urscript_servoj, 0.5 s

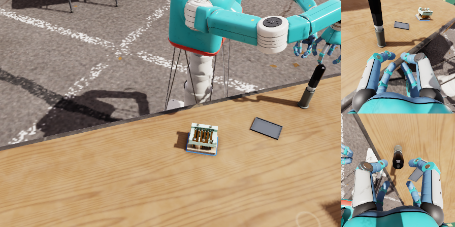R joints 94 48 -66 77 -84 100 -17, 542 -198 260, 2 0 -100, -38 -92 -1, 61, tips 0 -37 123, 38 0 123, 0 37 123, -38 0 123. L joints 65 40 -64 90 -57 41 -96, 473 -22 144, -8 -89 -45, -62 -31 72, 20, tips 0 17 123, 17 0 123, 0 -17 123, -17 0 123. Torso joints 385. Base. Camera 363 -1291 922, -27 64 -72, 92 39 1
servoj([1.6320, 0.8326, -1.1568, 1.3495, -1.4594, 1.7494, -0.3004]) # right
rq_move(131) # right
set_thumb([0.000, -0.037, 0.123]) # right
set_index([0.038, 0.000, 0.123]) # right
set_middle([0.000, 0.037, 0.123]) # right
set_ring([-0.038, 0.000, 0.123]) # right
servoj([1.1370, 0.6928, -1.1255, 1.5628, -0.9920, 0.7212, -1.6720]) # left
rq_move(214) # left
set_thumb([0.000, 0.017, 0.123]) # left
set_index([0.017, 0.000, 0.123]) # left
set_middle([0.000, -0.017, 0.123]) # left
set_ring([-0.017, 0.000, 0.123]) # left
set_torso([0.385])
set_base([0.000, 0.000, 0.0000])

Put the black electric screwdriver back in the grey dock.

halt
